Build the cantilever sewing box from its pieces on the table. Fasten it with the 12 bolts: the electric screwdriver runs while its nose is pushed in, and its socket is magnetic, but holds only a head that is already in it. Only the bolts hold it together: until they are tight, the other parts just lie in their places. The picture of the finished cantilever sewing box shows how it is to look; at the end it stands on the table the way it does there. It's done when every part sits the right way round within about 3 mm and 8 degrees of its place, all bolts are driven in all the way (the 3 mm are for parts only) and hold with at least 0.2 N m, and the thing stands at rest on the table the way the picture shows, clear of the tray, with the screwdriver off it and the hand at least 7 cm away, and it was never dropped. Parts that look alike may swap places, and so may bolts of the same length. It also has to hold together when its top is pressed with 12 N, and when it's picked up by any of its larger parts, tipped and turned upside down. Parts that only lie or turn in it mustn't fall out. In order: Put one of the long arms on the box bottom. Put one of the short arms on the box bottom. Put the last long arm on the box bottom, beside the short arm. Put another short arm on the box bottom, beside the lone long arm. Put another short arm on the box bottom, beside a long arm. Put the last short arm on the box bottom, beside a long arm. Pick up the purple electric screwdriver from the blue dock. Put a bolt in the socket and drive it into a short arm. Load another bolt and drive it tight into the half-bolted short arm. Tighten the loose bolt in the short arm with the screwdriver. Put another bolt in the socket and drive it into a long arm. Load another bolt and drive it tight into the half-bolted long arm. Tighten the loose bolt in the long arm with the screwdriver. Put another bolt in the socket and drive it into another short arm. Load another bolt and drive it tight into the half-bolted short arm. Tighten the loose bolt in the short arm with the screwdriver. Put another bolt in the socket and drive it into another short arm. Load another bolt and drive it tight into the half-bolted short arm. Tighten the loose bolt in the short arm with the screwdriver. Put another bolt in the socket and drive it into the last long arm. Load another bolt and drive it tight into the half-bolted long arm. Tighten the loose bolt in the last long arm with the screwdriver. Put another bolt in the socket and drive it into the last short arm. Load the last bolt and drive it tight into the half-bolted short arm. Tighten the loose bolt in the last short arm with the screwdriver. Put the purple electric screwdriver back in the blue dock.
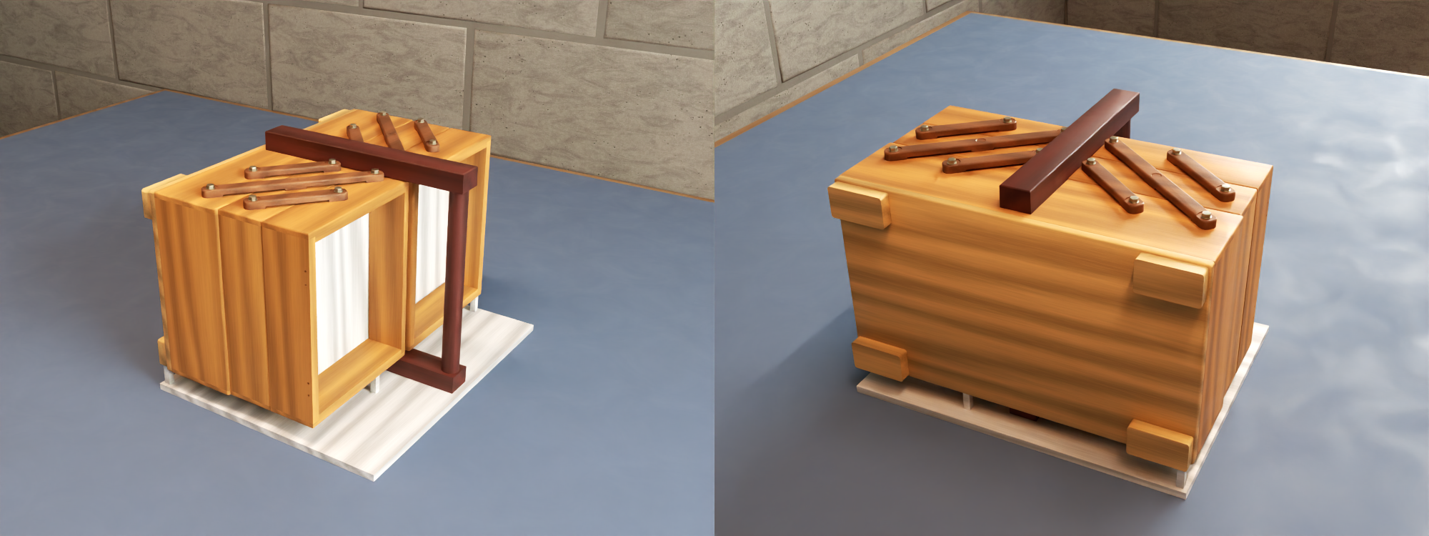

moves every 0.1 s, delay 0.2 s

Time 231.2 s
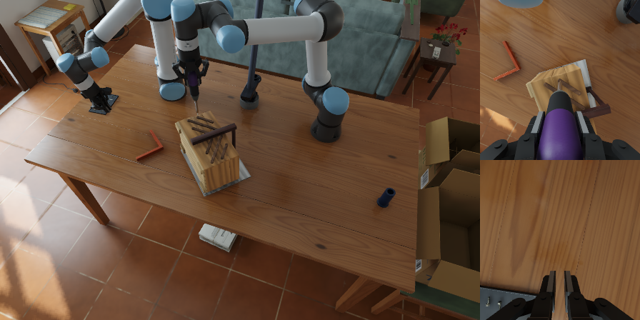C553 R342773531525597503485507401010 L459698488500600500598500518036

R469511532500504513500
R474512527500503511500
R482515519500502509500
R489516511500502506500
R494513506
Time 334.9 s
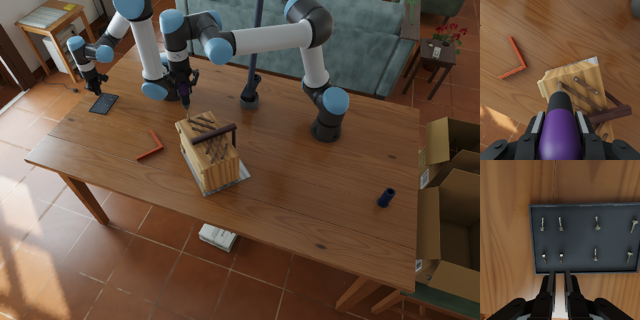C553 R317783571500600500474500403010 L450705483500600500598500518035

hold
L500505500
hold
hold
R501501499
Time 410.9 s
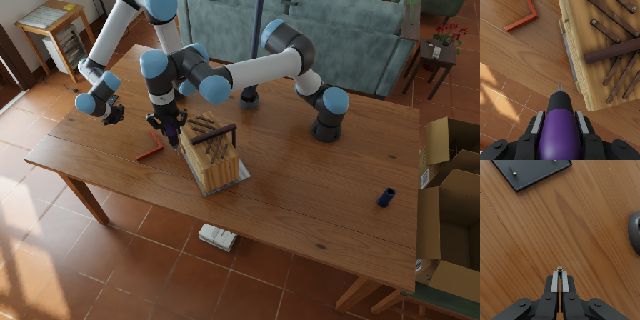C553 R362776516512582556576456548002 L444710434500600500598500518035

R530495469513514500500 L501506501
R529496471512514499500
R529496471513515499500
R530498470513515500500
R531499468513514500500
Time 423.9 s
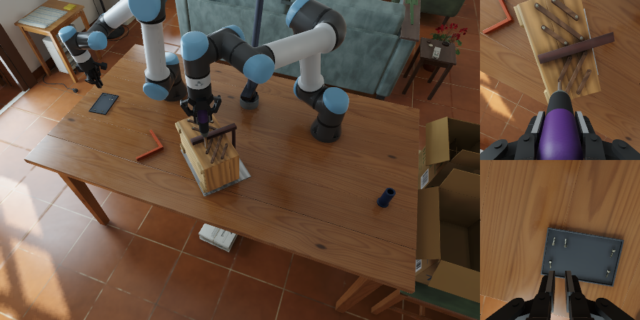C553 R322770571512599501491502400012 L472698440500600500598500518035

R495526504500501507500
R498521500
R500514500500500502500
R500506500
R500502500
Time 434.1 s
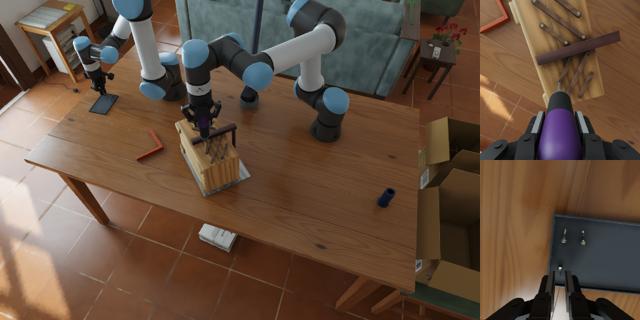C553 R321786575500600500487500401012 L472705440500600500598500518035

R500505501
R500504500
R500502500501500500495
R500500500500500500500 L500499500
hold
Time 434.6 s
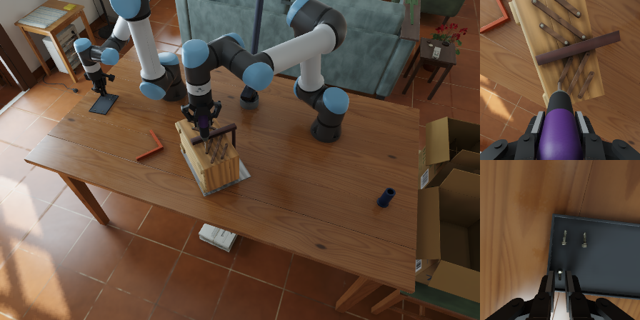C553 R321788575500600500487500401012 L472705440500600500598500518035

hold
hold
hold
hold
R501501497
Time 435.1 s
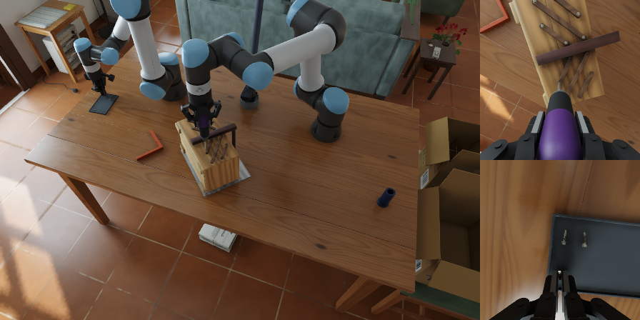C553 R321788575500600500487500401004 L472704440500600500598500518035

R501501495
R501501494
R501501494
R501501495
hold
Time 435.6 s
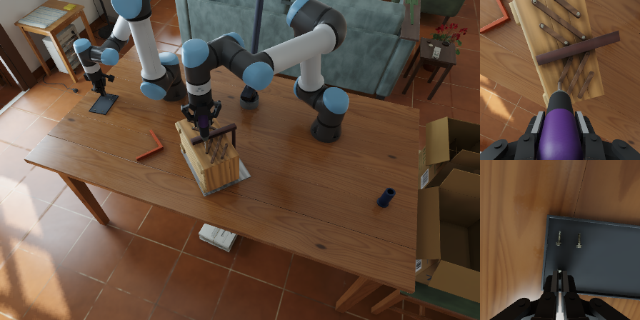C553 R321788573500600500487500401003 L472704440500600500598500518035

hold
R501501499500500500504
R500499499
R499497500
R497495501
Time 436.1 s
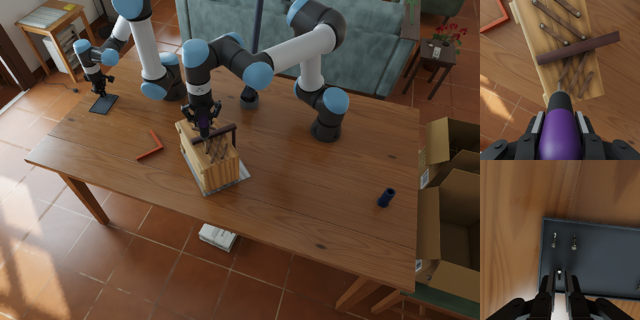C553 R322788572500600500487500401010 L472704440500600500598500518035

R496495501
R495495500
R496496500
hold
hold
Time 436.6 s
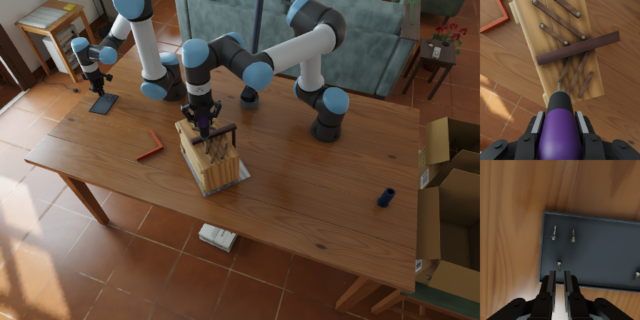C553 R320785572500600500487500401010 L472704440500600500598500518035

hold
hold
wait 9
R501501500500501500500
R502503500500502500500
R502504500
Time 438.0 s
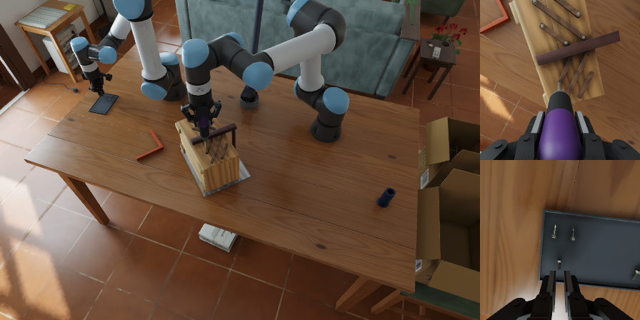C553 R320785572500600500487500401010 L472704440500600500598500518035

R501505500500501500500
R501505500
R500505500
R500505500
R500505500
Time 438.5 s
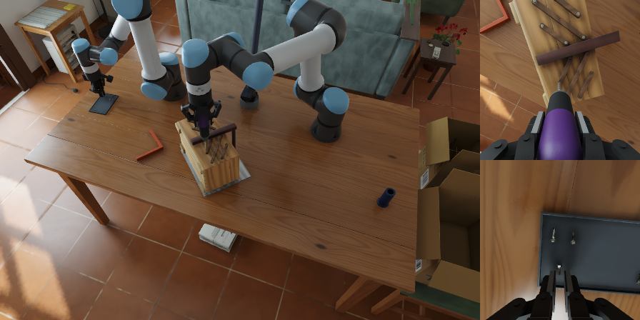C553 R320787572500600500485500401010 L472704440500600500598500518035

R500505500
R500504500500500500490
R500500500 L500499500
hold
hold
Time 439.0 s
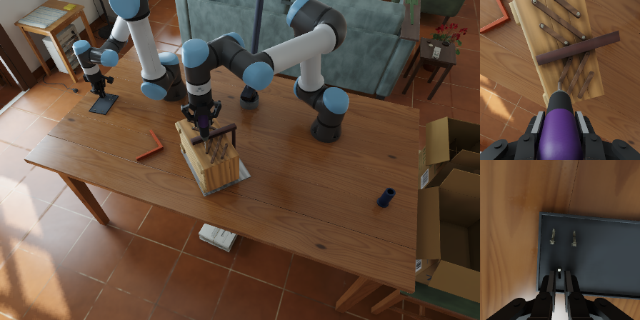C553 R320789572500600500485500401010 L472704440500600500598500518035

hold
hold
hold
hold
hold
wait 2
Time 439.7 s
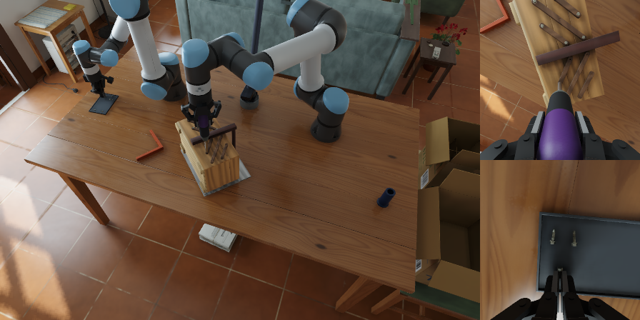C553 R320789572500600500485500401001 L472704440500600500598500518035

hold
hold
hold
hold
hold
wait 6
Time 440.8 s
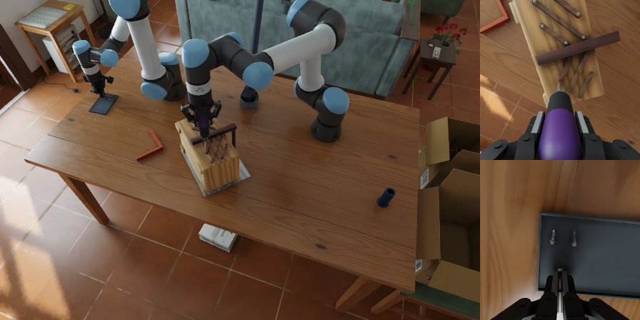C553 R320789572500600500485500401001 L472704440500600500598500518035

hold
hold
hold
hold
hold
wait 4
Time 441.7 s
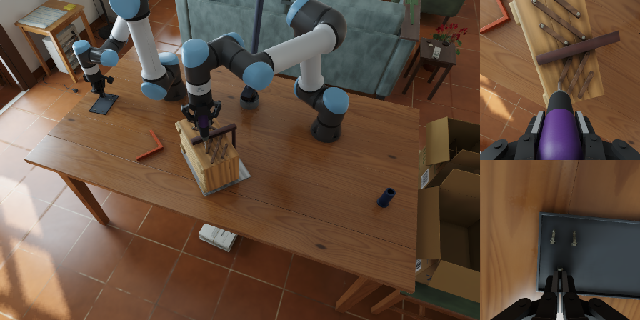C553 R320789572500600500485500401001 L472704440500600500598500518035

hold
hold
hold
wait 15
R500499500 L500498500
R502497498 L500496500
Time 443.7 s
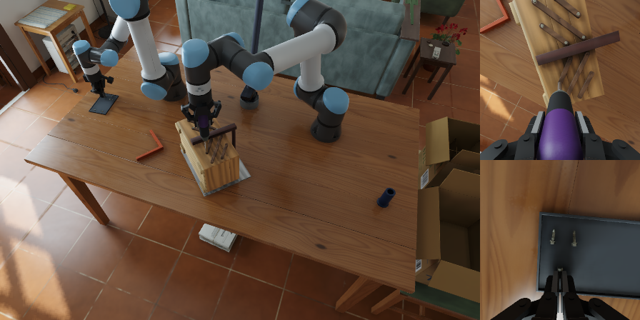C553 R320789572500600500485500401001 L472704440500600500598500518035

R505493495500500498500 L500493500
R511490489500500496500 L500487500
R518487482499500493500 L496483503
R526486473498499489500 L484481511
R531486467498499486500 L472481519
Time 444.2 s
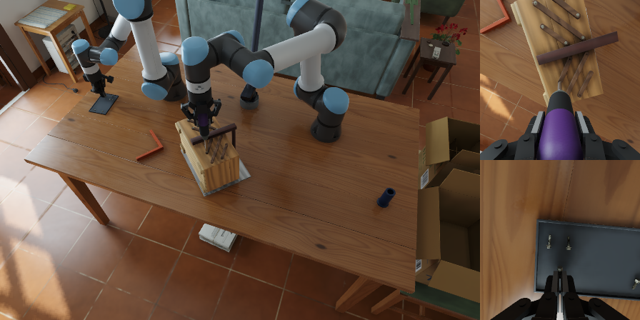C553 R323786570503600500485500401001 L472702440500600500598500518035

R534488464498500485500 L465482524
R536491464497500484500 L461484526
R538493464497499484500 L459487525
R540494463498499484500 L458489526
R539494464498500483500 L458492529
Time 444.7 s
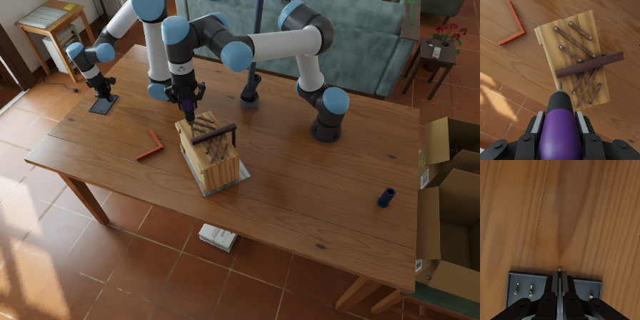C553 R340780553526597497486501401001 L457692451500600499598500518035

R538494465497500483500 L459498529
R537493465497500484500 L461509525
R536492465497500484500 L465521520
R537493465497500484500 L474532515
R537493465497500484500 L484538509
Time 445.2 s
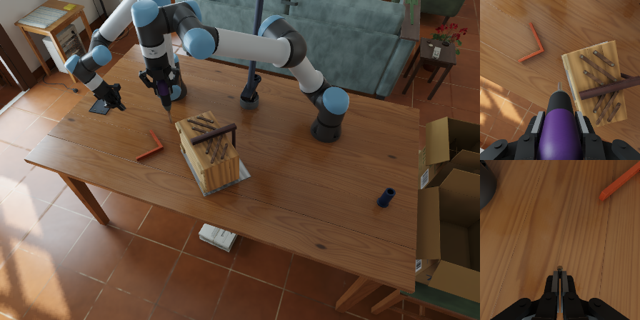C553 R361776533552586495488502401001 L435690465500600500598500518035

R536494465497500484500 L493537505
R535493465497500484500 L499532502
R536492465497500483500 L501524500
R536492465498501484500 L501518499
R538492464498501484500 L501511499
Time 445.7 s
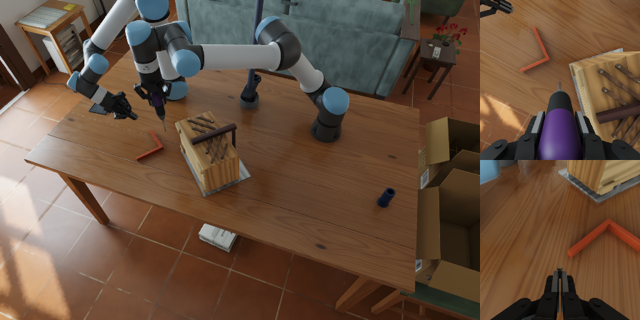C553 R381772514574567493490501401001 L427709471501600500598499518035

R539492463497500484500 L500506499
R537491464497501484500 L500502500
R535491465498501484500
R535492465498501484500
R534494464498501484500
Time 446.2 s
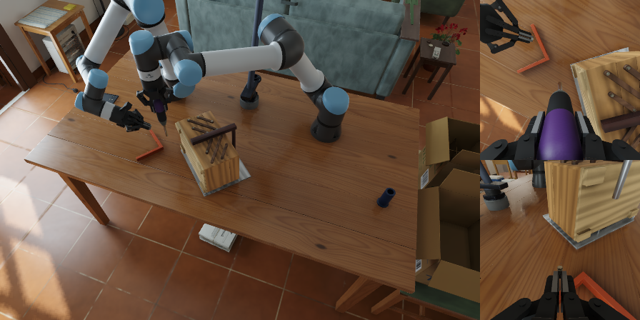C553 R401767494590544492491501400001 L427716471500600500598500518035

R531494466498501485500
R528495471498501487500
R522497477498501490500
R516498483499501492500
R509499490499501494500
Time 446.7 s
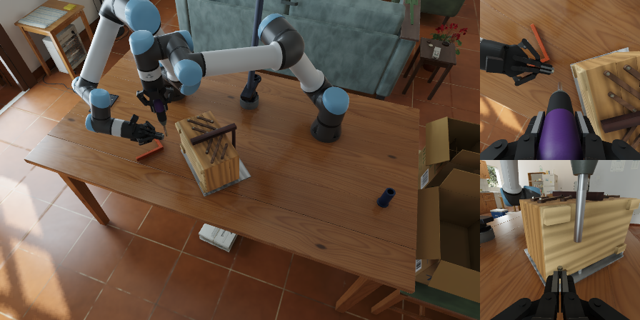C553 R419764476598519492492501400001 L427716471500600500598500518035

R505500495
hold
R501500499
hold
hold
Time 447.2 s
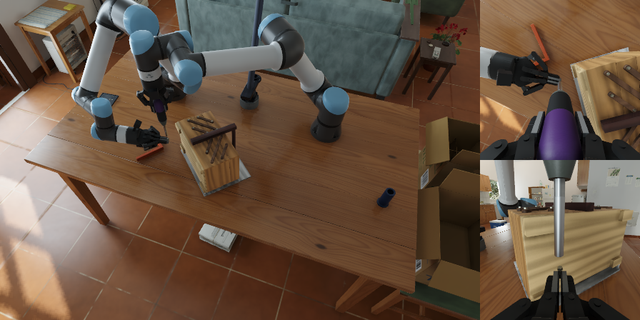C553 R424763471599510491491500400001 L427716471500600500598500518035

hold
hold
hold
hold
hold
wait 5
